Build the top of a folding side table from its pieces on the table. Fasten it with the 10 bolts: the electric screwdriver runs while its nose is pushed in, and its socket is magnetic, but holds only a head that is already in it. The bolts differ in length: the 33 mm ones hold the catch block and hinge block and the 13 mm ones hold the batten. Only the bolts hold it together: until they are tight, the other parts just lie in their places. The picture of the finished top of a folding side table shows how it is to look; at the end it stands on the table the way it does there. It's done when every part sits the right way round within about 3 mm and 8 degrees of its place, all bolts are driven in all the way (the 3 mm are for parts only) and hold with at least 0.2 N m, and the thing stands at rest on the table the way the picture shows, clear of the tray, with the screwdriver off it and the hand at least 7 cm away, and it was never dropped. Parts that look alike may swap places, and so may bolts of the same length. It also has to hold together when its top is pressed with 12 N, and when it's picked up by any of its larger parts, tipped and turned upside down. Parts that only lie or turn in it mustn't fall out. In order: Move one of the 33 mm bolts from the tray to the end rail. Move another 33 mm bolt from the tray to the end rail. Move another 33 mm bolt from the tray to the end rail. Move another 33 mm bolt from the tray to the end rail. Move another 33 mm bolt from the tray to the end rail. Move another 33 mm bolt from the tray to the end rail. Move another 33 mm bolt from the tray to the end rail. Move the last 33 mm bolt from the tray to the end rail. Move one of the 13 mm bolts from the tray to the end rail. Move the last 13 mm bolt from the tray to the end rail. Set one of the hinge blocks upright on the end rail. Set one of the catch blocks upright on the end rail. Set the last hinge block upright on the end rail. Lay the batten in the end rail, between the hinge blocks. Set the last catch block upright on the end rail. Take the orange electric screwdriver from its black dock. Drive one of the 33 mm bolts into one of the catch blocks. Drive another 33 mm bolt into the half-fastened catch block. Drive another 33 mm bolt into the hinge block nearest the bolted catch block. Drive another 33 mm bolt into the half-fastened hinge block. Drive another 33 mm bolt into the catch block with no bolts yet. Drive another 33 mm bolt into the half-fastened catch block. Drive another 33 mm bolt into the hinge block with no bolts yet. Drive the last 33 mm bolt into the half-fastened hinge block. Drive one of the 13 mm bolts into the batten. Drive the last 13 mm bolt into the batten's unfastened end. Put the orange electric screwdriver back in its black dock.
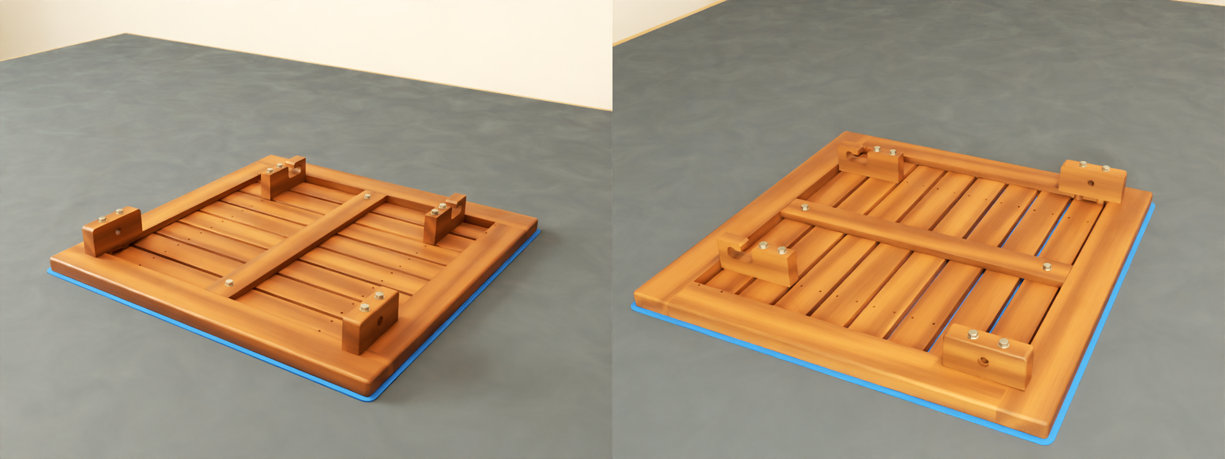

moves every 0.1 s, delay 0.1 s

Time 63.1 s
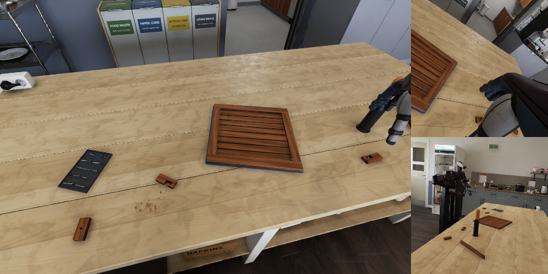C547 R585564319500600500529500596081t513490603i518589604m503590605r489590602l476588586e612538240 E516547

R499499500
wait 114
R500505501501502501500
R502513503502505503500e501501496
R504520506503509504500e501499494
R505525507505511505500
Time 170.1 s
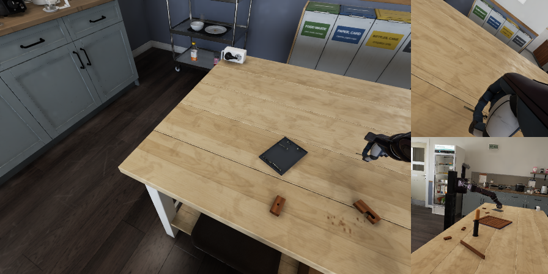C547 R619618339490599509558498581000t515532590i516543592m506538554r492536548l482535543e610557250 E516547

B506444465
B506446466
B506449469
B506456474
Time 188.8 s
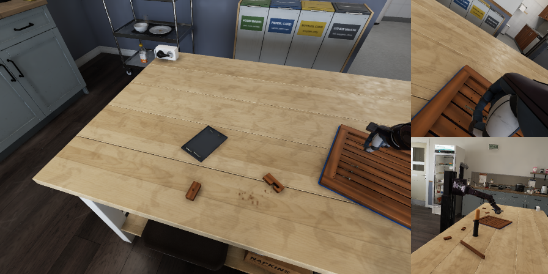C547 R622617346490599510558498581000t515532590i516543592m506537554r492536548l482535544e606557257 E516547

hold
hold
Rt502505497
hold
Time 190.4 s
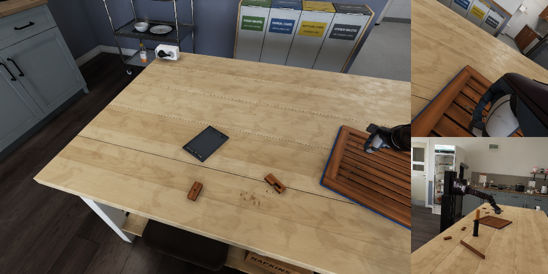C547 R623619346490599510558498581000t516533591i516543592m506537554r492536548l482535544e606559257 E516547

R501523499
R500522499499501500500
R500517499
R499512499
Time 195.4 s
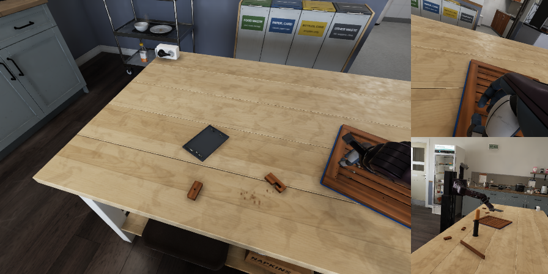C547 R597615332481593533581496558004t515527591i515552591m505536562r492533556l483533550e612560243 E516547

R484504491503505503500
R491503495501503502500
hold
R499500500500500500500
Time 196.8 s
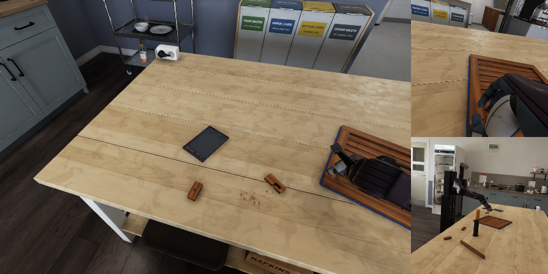C547 R590618329479590539586498551004t515527591i515552591m505536562r492533556l483533550e611562243 E516547

B496525515
B493537522
B492548528
B490556533
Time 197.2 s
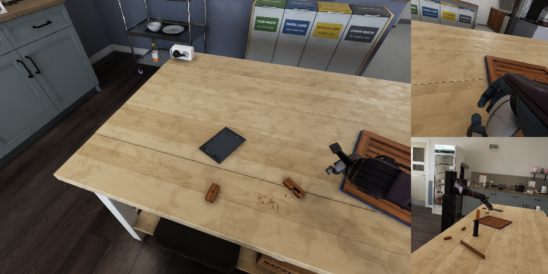C547 R589618329479590539586498551004t515527591i515552591m505536562r492533556l483533550e614562241 E516547

B489560537
B488561538
B489561536
B490558534
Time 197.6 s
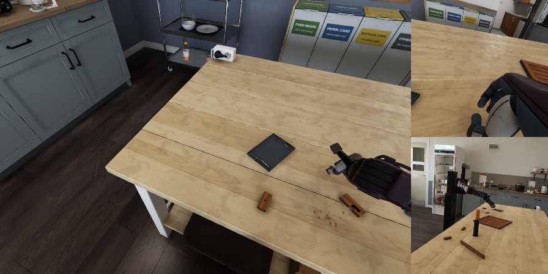C547 R590618328479590539586498551004t515527591i515552591m505536562r492533556l483533550e615562240 E516547

B491551531
B492542526
B494531518
B497518511
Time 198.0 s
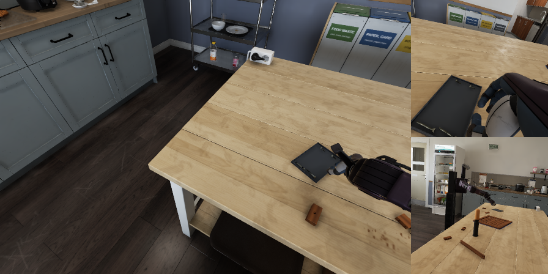C547 R591618328480590539586498551004t515527591i515552591m505536562r492533556l483533550e613562242 E516547

hold
hold
hold
hold
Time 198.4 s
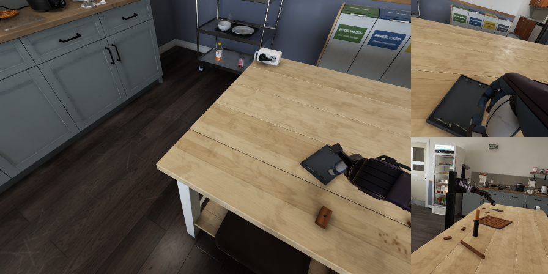C547 R590618328479590539586498551004t515527591i515552591m505536562r492533556l483533550e611562242 E516547

hold
hold
hold
hold
hold
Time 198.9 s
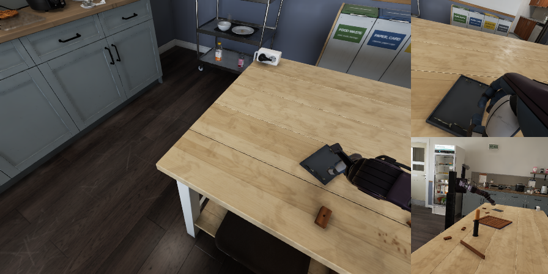C547 R590618329479590539586498551004t515527591i515552591m505536562r492533556l483533550e612562243 E516547

hold
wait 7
R498505501500501500500
R496514502500504500500
R495521503500506500500
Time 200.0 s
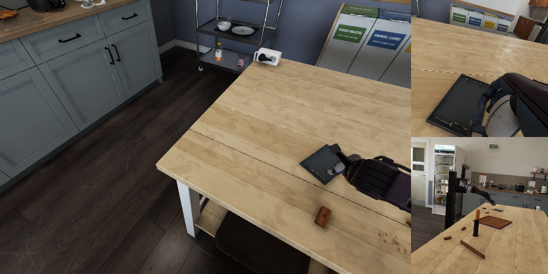C547 R590619329480590539587498550004t515527591i515552591m505536562r492533556l483533550e611563243 E516547

R494525504500506499500
R495523503500505499500
R497518502500504500500
R499512501
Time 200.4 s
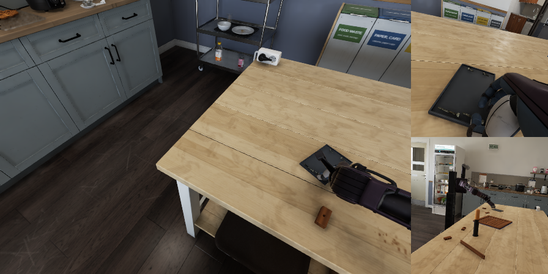C547 R588629330483590541590498543004t515527591i515552591m505536562r492533556l483533550e609569248 E516547

R499508501
R501505501
R503503502
R503503502
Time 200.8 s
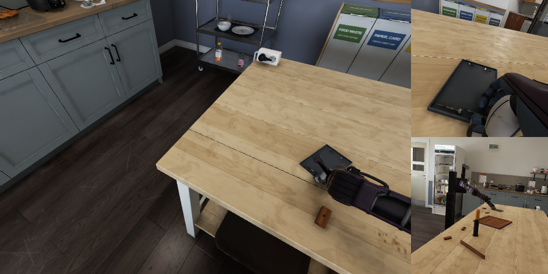C547 R589633331483590541591498542004t515527590i515552591m505536562r492533556l483533550e608571249 E516547

R503503502
R503503502
R501502501
R500502500t498499501
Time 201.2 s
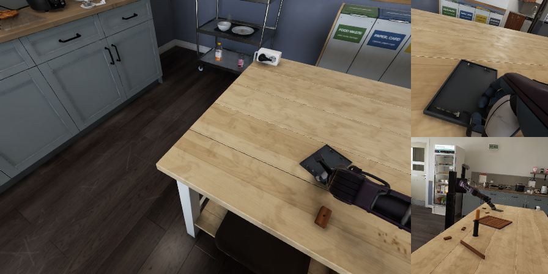C547 R590633332483590541591498542004t516528590i515552591m505536562r492533556l483533550e608571249 E516547

Rt499505501i500496501
hold
Ri500495500
Rt499503500i501494499
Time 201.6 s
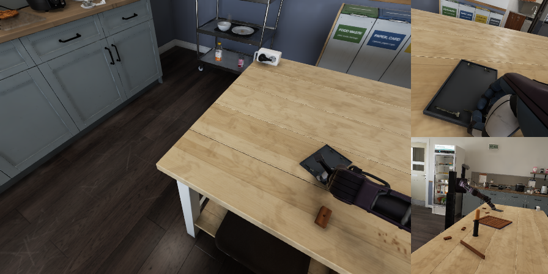C547 R590633332483590541591498542000t516532590i515549592m505536562r492533556l483533550e608571249 E516547

Rt499503500i501494499
hold
Rt499499500i500499500
Rt499502498i500497498m500500499r500501499l500500499
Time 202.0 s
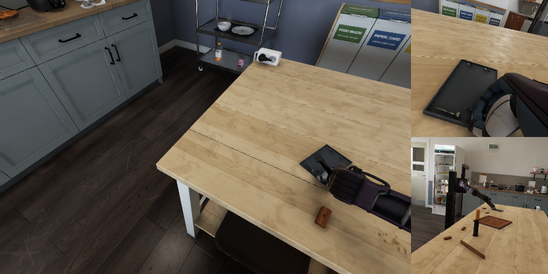C547 R590633332483590541591498542000t516533591i516544592m505536562r492533556l483533550e608571249 E516547

Rt499503497i500496497m500500497r500500497l500500498
Rt500504498
Rt499504498i501496498m500500497r500500498l500500498
Rm500500497r500500498l500500498
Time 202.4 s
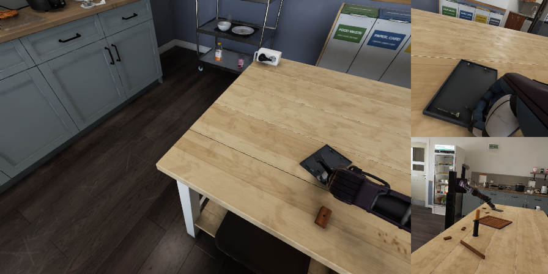C547 R590634332483590541591498542000t516533590i516544591m505536559r492533553l482533548e608571249 E516547

Rr500500498
Rm500500497r500500498l500500498
Rr500500498
Rm500501498l500501498
R499500500r499501499
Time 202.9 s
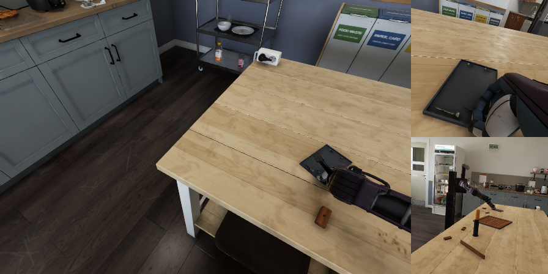C547 R590634332483590541591498542000t516533590i516544592m505536555r492534550l482533546e608571249 E516547

R499498500
R499495499r500501499l500501499
R499493499r500501499e502494500
R499489500t501504498
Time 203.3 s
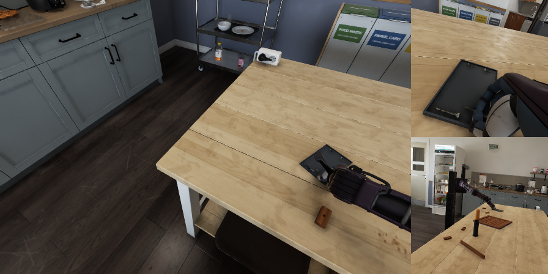C547 R590633332483590541591498542000t515533590i516544592m505537554r492534549l482534544e608571249 E516547

R499482500
R500474501
R502466503499498499500
R507467509497494497500
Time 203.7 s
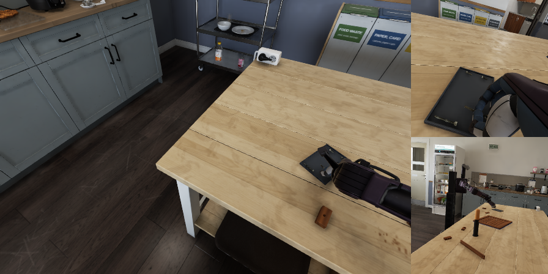C547 R590625332483590541591498542000t515533590i516544592m505537554r492535548l482535544e609567248 E516547

R516475518495489495500
R521484525493486495500e498484510
R523491527492484494500
R523496526493484493500
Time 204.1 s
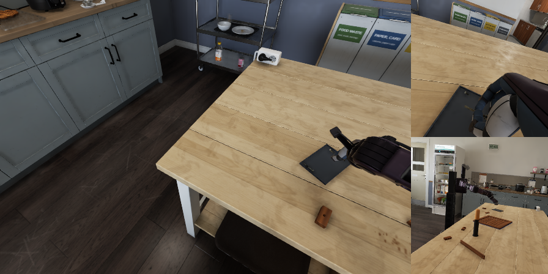C547 R597615339483593532584496554000t515533590i516544592m505537554r492535548l482535544e609561250 E516547

R523500526493484493500
R522502524493485494500
R519503521494487495500
R516503518495489495500
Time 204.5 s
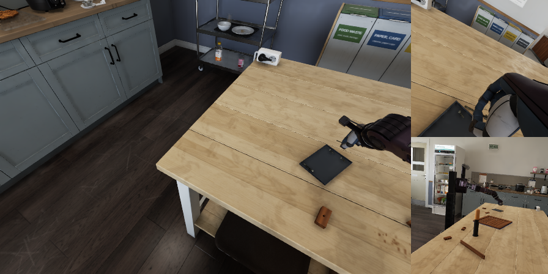C547 R607615349486597517569497573000t515533590i516544592m505537554r492535548l482535544e605558259 E516547

R512503514496492496500t501505498
R508502509498495497500
R503500503500497498500
R500500500500499499500
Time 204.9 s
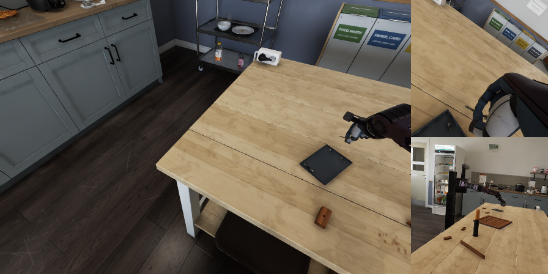C547 R613616355489599510559498581000t515533590i516544592m505537554r492535548l482535544e601559266 E516547

hold
R498499499
hold
R499499499
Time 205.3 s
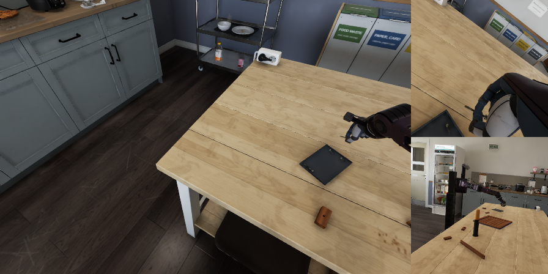C547 R613617355490599510558498581000t515533590i516544592m505537554r492535548l482535544e601559266 E516547

Rt502504498
hold
hold
hold
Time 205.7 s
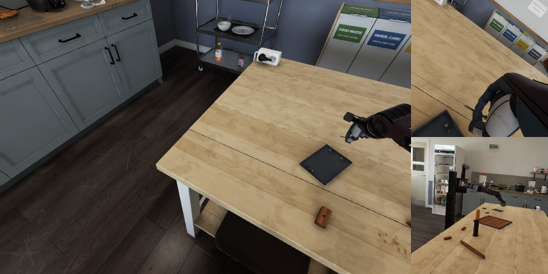C547 R613617355490599510558498581000t516533591i516543592m505537554r492535548l482535544e601559266 E516547

Ri500497498
hold
hold
B500498499
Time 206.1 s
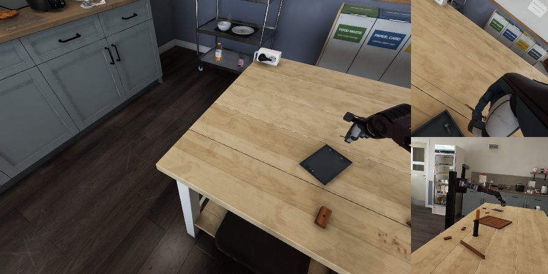C547 R613617355490599510558498581000t516533591i516543591m505537554r492535548l482535544e601559266 E516547

B501491496
B502481491
B502471486
Rt500505497 B503463482
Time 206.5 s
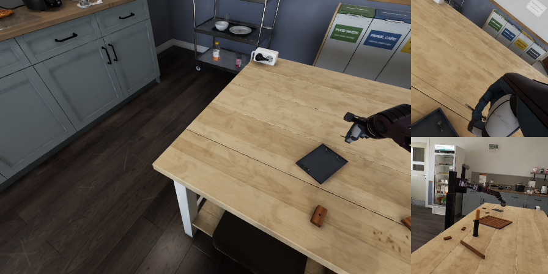C547 R614616355490599510558498581000t516533591i516543591m505537554r492535548l482535544e602559265 E516547

B504455478
B504449475
B503444473
B504442471
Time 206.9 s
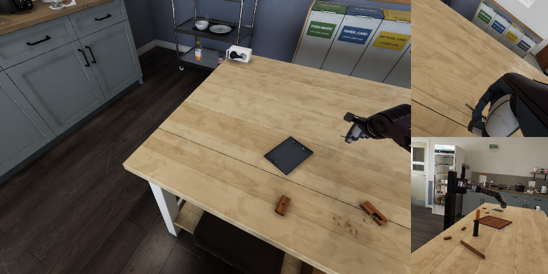C547 R614617355490599510558498581000t516533591i516543591m505537554r492535548l482535544e601559265 E516547

B504439470
B504440471
B504443472
B504446474
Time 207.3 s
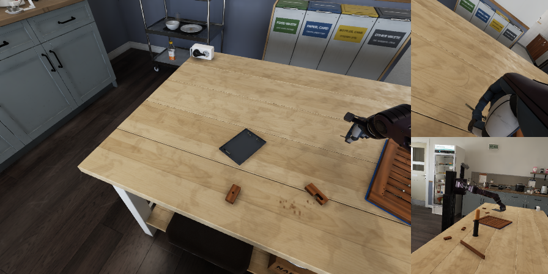C547 R613617355490599510558498581000t516533591i516543591m505537554r492535548l482535544e600559266 E516547

B503451477
B503458480
B503466483
B502475487
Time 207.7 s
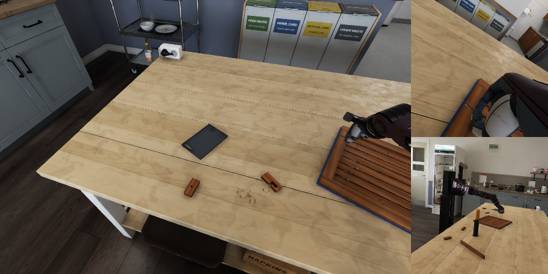C547 R613617355490599510558498581000t516533591i516543591m505537554r492535548l482535544e600559266 E516547

B501485492
hold
Ri501497499
hold
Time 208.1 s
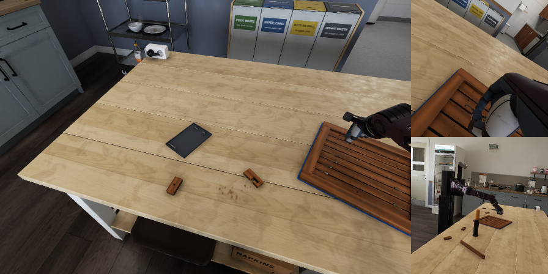C547 R612617356490599510558498581000t516533591i516543591m505537554r492535548l482535544e600559266 E516547

hold
hold
hold
hold
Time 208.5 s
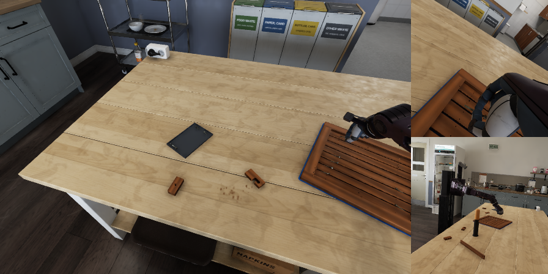C547 R613617355490599510558498581000t516533590i517544592m505537554r492535548l482535544e601559266 E516547

hold
hold
hold
hold
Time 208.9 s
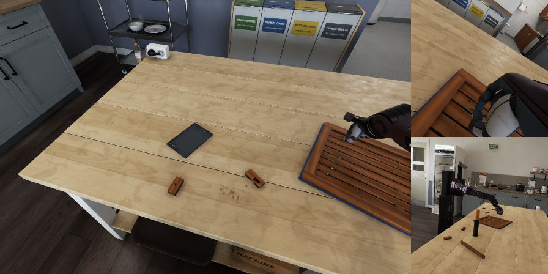C547 R613617355490599510558498581000t516533590i517544592m505537554r492535548l482535544e601559266 E516547

hold
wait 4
R499504499
R499513500
R500521501
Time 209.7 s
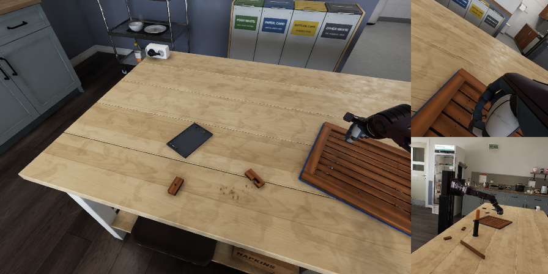C547 R613617355490599510558498581000t516533590i517544592m505537554r492535548l482535544e601560266 E516547

R500525501
R500522500
R499516500
R499511500
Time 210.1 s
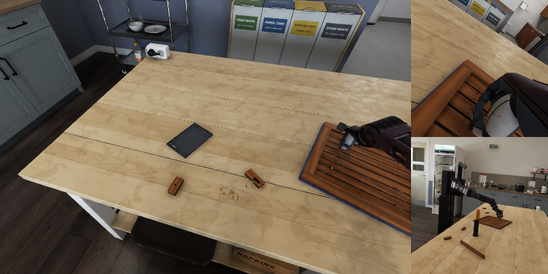C547 R613627356490599509558498581000t516533590i517544592m505537554r492535548l482535544e598565268 E516547

R499507500
R499505500
R499503500t501505497
R499502499
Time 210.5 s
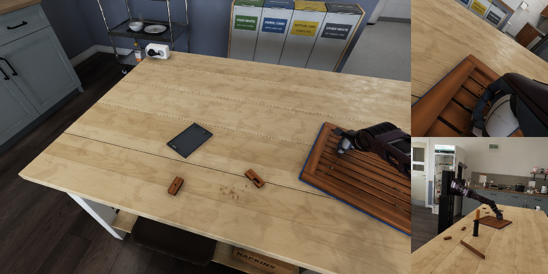C547 R613631356490599509558498581000t516533590i517544592m505537554r492535548l482535544e597568269 E516547

R499502499
Rt501502499i500498499
R499500499t499500500i500499500
R498500500t500498500i500502500
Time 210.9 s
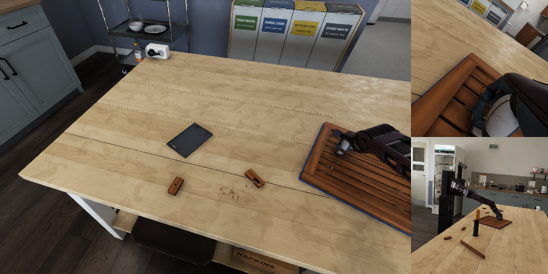C547 R613632356490599510558498581000t516533590i517544592m505537554r492535548l482535544e597568269 E516547

R496500502t500497500i500504500
R495499504i500505500m500500501r500500501l500500501
R496499505t499499500i499503500m500499504r500500503l500500502
Rm500499506l500499503
